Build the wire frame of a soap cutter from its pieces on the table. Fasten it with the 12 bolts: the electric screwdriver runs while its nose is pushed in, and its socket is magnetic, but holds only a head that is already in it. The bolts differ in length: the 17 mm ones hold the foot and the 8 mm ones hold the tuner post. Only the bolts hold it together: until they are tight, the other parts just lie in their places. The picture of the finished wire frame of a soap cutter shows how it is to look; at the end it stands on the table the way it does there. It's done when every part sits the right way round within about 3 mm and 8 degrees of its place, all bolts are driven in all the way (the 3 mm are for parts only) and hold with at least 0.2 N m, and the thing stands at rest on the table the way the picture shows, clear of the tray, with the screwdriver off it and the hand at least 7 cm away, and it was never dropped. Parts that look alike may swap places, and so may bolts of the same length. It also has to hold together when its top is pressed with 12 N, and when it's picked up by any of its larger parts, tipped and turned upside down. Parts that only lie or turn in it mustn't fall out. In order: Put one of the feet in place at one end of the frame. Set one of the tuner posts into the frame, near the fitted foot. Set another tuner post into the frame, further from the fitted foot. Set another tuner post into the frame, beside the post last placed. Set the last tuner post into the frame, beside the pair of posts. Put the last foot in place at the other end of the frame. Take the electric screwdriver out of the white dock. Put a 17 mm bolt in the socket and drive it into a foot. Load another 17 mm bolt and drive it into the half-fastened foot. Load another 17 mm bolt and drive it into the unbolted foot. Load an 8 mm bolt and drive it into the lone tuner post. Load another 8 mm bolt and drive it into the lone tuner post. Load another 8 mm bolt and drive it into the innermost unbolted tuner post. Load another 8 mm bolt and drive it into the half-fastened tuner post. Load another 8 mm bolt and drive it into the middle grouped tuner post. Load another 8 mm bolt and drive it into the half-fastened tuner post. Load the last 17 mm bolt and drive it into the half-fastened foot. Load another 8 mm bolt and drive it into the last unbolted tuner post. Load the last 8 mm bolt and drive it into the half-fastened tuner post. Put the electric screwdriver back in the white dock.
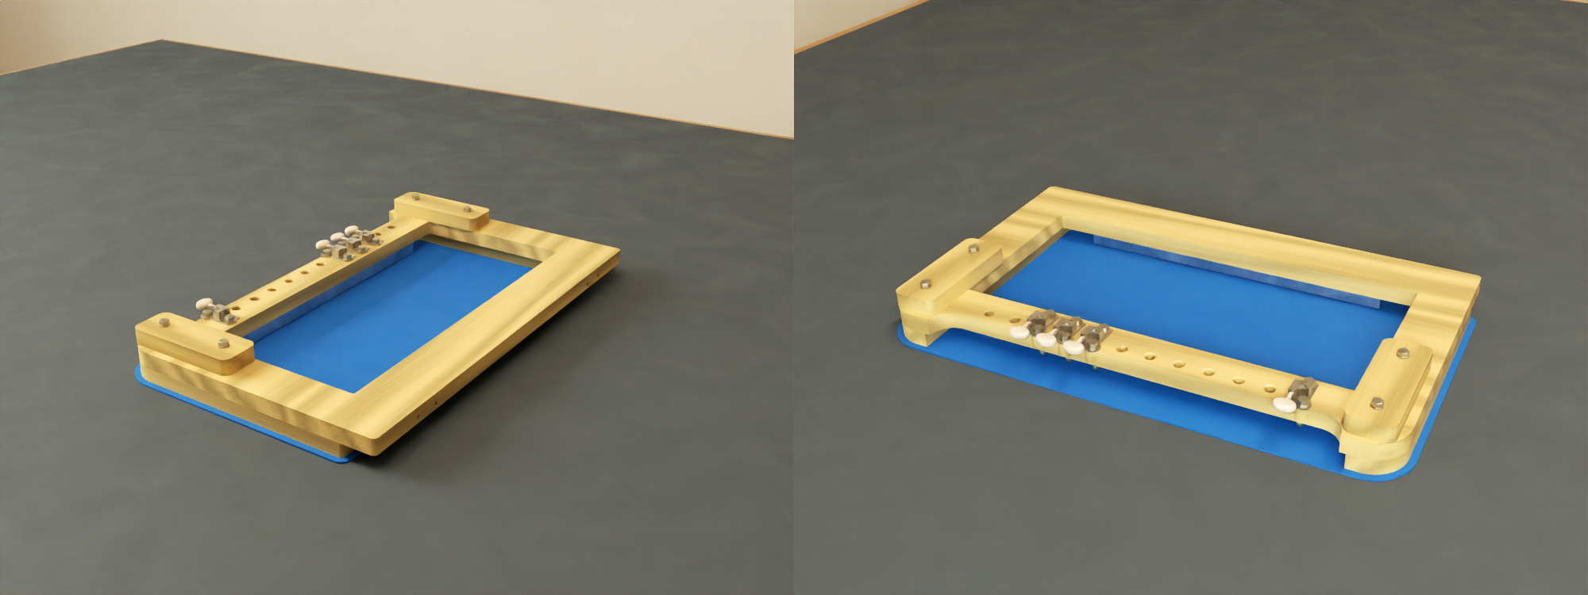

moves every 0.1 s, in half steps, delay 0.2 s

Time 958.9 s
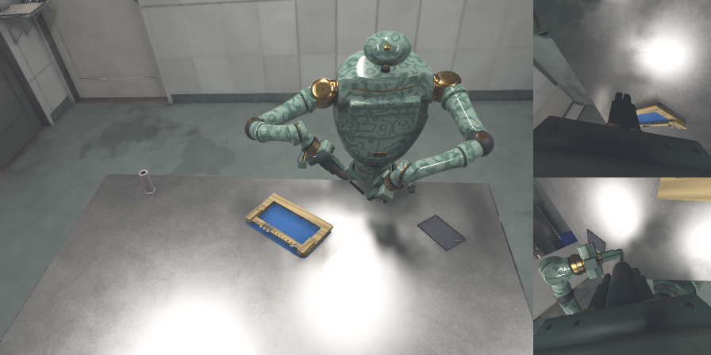C541 R537763549565575487432565535036e460749609 L565795544451581532466516407002e661745551

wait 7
R502500500
R506504501
R510506502
R510506502 L500496500
hold
R504500503
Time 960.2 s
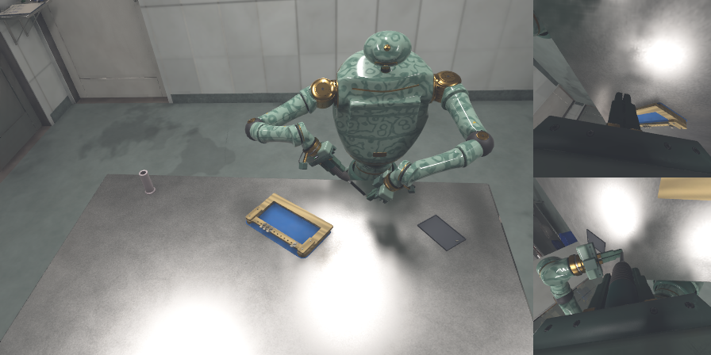C541 R538764549565575487432565535036e460750608 L565795544451581532466516407002e660745551

hold
R502500500
hold
R502498500
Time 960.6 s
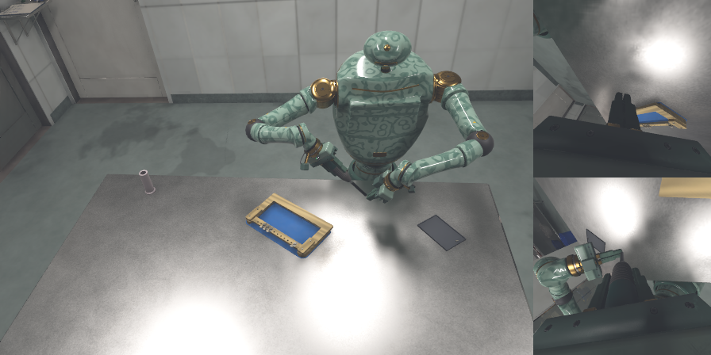C541 R539765549565575487432565535036e460750608 L565795544451581532466516407002e660745551

hold
hold
R500498500 L502500502
hold
